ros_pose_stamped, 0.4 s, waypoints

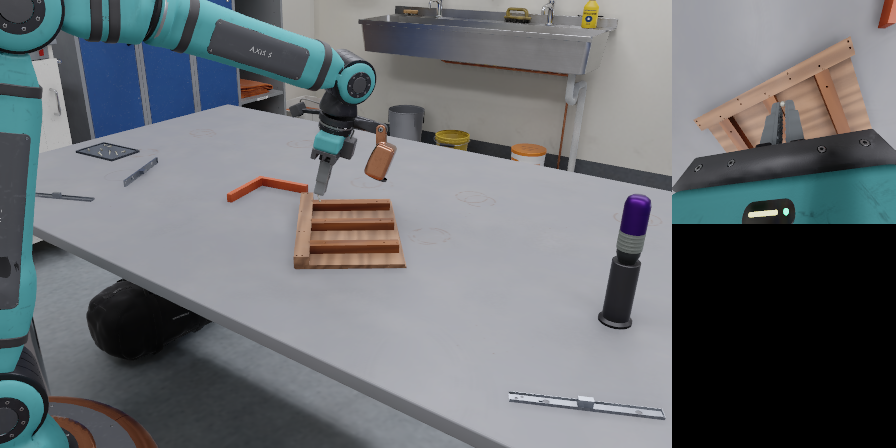R 689 35 85, -16 17 -97, 72 70 0, 6. Base. Camera 89 -969 526, 49 77 -41, 84 -54 -1
pose: {position: {x: 0.6891, y: 0.0346, z: 0.0852}, orientation: {x: -0.387, y: -0.914, z: -0.047, w: 0.110}}
gripper: {position: 0.0061}
base: {forward: 0.0000, left: 0.0000, turn_left: 0.000}

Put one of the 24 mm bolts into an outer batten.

pose: {position: {x: 0.7216, y: -0.0938, z: 0.0861}, orientation: {x: -0.374, y: -0.901, z: -0.086, w: 0.202}}
gripper: {position: 0.0000}
